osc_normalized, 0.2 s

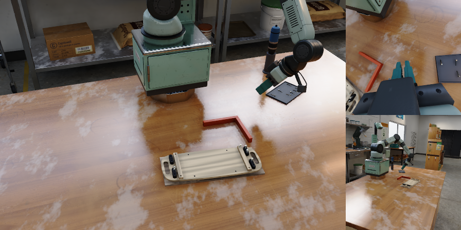R 228 278 852, -41 -38 -83, -55 83 -11, 10. Camera 1178 -361 1541, -77 24 -59, 30 95 0

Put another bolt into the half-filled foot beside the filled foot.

[-0.122, 0.234, -0.064, -0.100, 0.121, -0.070, 0.78]
